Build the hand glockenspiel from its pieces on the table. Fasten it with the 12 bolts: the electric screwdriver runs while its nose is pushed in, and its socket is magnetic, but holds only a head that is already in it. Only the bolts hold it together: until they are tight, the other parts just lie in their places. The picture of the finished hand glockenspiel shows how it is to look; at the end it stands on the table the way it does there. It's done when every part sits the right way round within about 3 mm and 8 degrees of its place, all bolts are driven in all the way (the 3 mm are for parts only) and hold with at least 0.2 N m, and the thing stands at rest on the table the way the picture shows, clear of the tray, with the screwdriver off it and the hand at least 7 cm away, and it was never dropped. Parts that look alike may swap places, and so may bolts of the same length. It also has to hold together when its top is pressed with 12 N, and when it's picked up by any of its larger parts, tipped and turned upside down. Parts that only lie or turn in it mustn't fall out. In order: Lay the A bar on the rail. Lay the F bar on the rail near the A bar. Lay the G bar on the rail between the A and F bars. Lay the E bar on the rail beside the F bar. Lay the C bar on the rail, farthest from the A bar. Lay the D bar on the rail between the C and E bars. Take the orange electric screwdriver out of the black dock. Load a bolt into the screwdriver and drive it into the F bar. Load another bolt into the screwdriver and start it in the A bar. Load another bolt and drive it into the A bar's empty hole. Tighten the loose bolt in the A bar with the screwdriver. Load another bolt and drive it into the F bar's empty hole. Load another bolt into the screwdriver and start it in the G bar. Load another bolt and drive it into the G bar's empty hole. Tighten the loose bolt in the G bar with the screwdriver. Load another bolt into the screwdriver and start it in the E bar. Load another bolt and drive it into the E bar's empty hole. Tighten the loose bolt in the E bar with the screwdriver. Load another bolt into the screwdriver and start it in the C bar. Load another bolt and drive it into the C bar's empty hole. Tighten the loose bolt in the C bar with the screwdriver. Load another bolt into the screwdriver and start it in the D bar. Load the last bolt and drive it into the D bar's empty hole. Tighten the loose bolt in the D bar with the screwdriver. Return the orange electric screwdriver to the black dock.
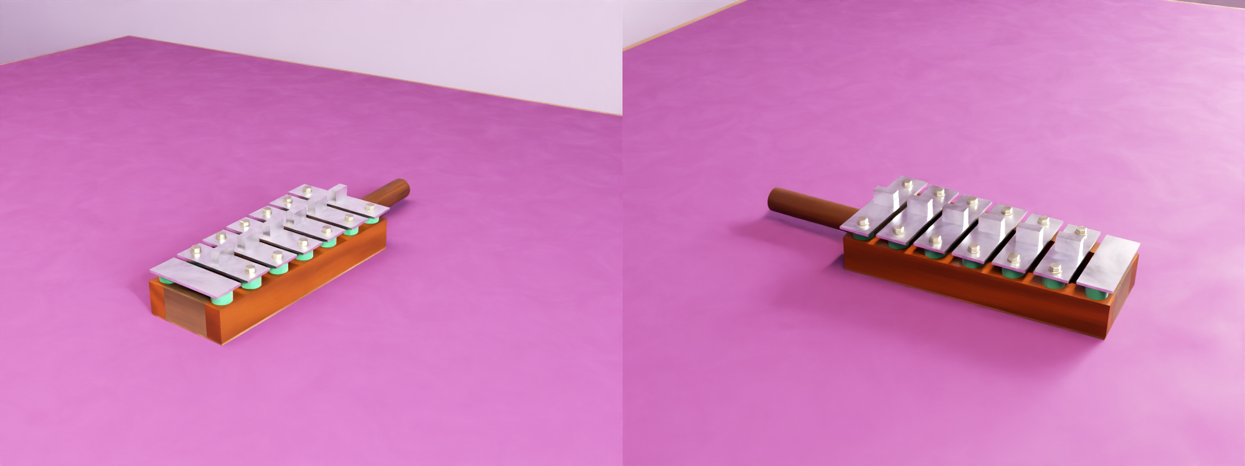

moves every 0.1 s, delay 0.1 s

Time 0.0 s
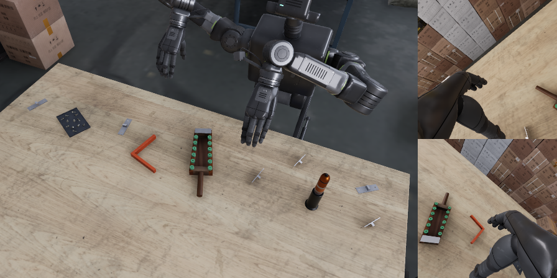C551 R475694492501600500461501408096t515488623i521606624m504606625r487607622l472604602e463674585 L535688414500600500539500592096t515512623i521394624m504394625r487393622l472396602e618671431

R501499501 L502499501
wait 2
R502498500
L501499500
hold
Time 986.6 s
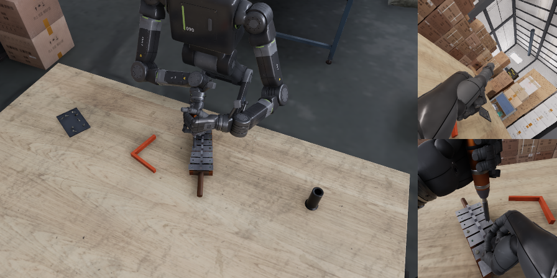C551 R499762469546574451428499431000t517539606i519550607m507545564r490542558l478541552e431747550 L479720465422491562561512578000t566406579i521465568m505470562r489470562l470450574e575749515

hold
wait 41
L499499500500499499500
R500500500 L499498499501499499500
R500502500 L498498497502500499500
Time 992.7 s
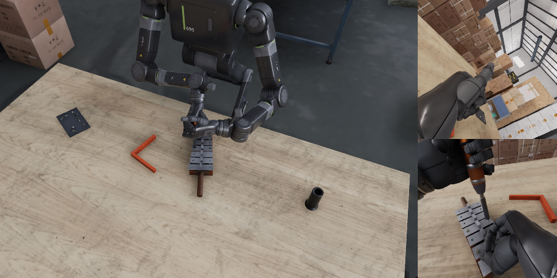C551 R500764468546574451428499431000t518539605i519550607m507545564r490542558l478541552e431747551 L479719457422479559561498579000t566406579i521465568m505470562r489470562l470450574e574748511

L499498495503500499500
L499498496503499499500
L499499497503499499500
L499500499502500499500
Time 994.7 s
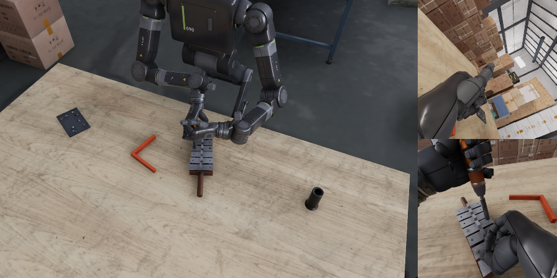C551 R500764468546574451428499431000t518539605i519550607m507545564r490542558l478541552e431747551 L479721456422479559561495579000t566406579i522465568m505470562r489470562l470450574e573748510

L499501500
L498501501501500500500
L498501503500500500500
L499502505499499500500
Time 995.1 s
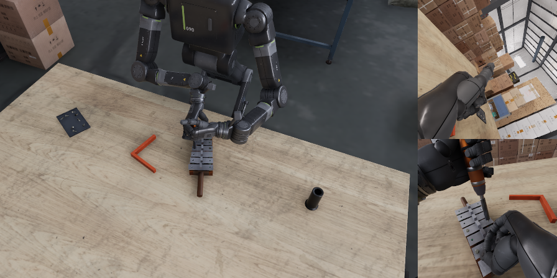C551 R500764468546574451428499431000t518539605i519550607m507545564r490542558l478541552e431747551 L479720456422479559561496579000t566406579i522465568m505470562r489470562l470450574e573748510

L500502506498499500500
L500502507498500500500
L499502506498500500500
L499502506498500500500
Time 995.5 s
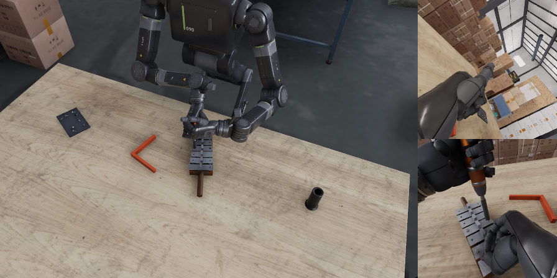C551 R500764468546574451428499431000t518539605i519550607m507545564r490542558l478541552e431747551 L479720458422482560561500579000t566406579i522465568m505470562r489470562l470450574e574748512

L499502507498500500500
L499502507498500500500
L499502507497500500500
L499502507498499500500
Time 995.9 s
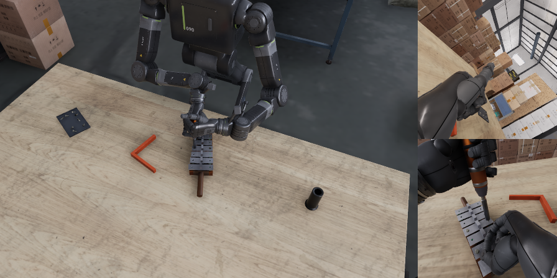C551 R500764468546574451428499431000t518539605i519550607m507545564r490542558l478541552e431747551 L479720461422486561561504579000t566406579i522465568m505470562r489470562l470450574e574748513

L499502507498499500500
L499502506498500500500
L498503506498500500500
L498503506498500500500
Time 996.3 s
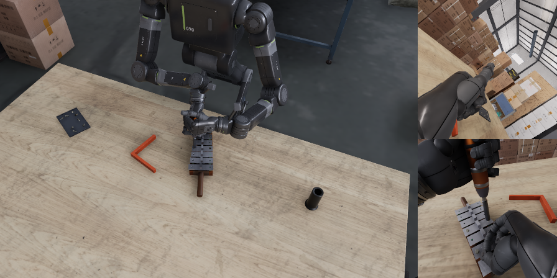C551 R500764468546574451428499431000t518539605i519550607m507545564r490542558l478541552e431747551 L479721463422489561561509579000t566406579i522465568m505470562r489470562l470450574e574749514

L499504506498500500500
L499504505498500500500
L499505503
L499506502
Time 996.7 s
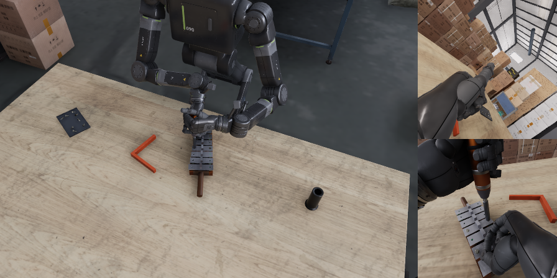C551 R500764468546574451428499431000t518539605i519550607m507545564r490542558l478541552e431747551 L479722465422492562561512578000t566406579i522465568m505470562r489470562l470450574e575749516

L499506501
L499505500
hold
L499505499
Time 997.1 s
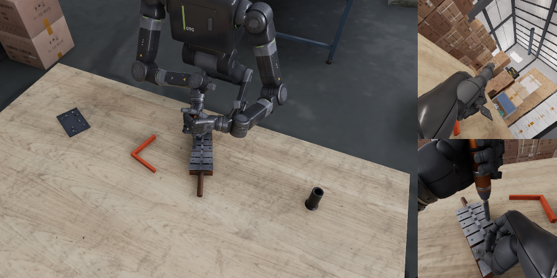C551 R500764468546574451428499431000t518539605i519550607m507545564r490542558l478541552e431747551 L479722466422493562561513578000t566406579i522465568m505470562r489470562l470450574e575749516

hold
L499506499
hold
R499500499500500500500 L499500499501500499500
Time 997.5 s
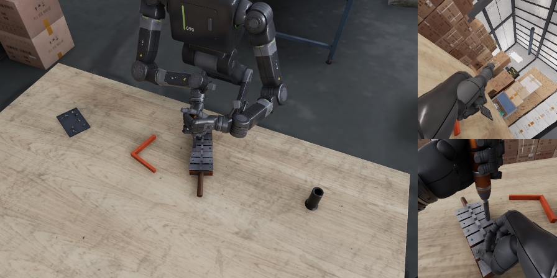C551 R500764468546574451428499431000t518539605i519550607m507545564r490542558l478541552e431747551 L479722466422493562561513578000t566406579i522465568m505470562r489470562l470450574e575749516

hold
L499500498502499501500
hold
L500502499
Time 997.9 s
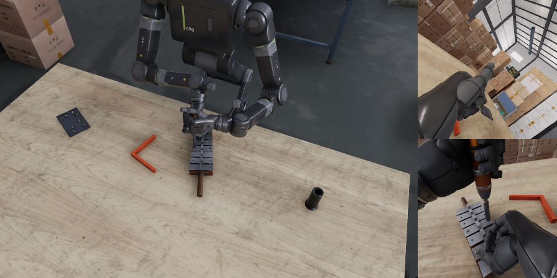C551 R499764468546574451428499431000t518539606i519550607m507545564r490542558l478541552e431747551 L479722466422493562561512578000t566406579i522465568m505470562r489471562l470450574e575749516

hold
hold
hold
hold
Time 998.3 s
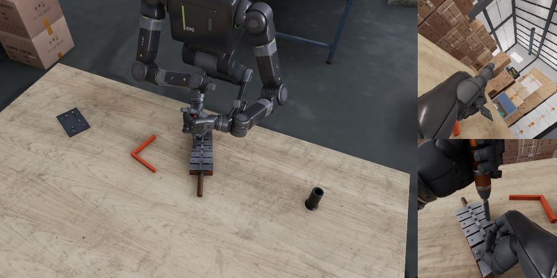C551 R499764468546574451428499431000t518539606i519550607m507545564r490542558l478541552e431747551 L479722466422493562561513578000t566406579i522465568m505470562r489471562l470450574e575749516

hold
L499502499502500500500
L499501499
L500500499
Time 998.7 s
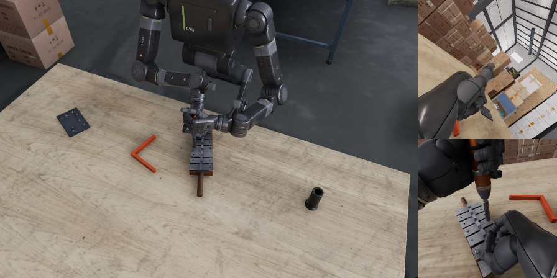C551 R499764468546574451428499431000t518539606i519550607m507545564r490542558l478541552e431747551 L479722465422493562561512578000t566406579i522465568m505470561r489471562l470450574e575749516

L500499500
hold
hold
hold
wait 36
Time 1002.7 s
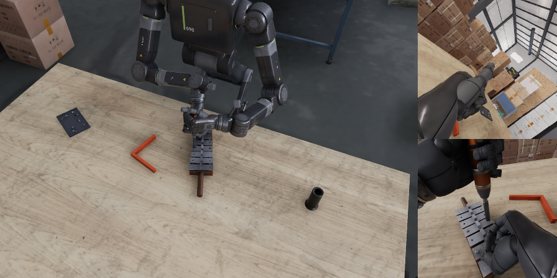C551 R500764468546574451428499431000t518539606i519550607m507545564r490542558l478541552e431747551 L479721465422492562561512578000t566406579i522465568m505470561r489471562l470450574e575749516

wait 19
L499499500
L499497500
L499493500
L499490501
L499490501
L499492501
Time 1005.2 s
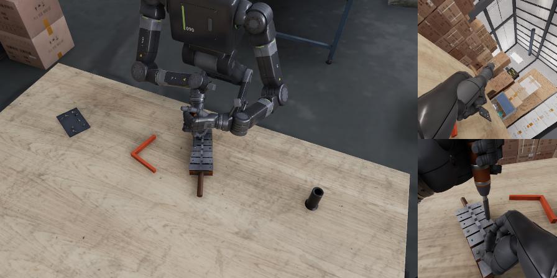C551 R500764468546574451428499431000t518539606i519550607m507545564r490542558l478541552e431747551 L479719465422492562561511579000t566406579i522465568m505470561r489471562l470450574e576749515

hold
hold
hold
hold
hold
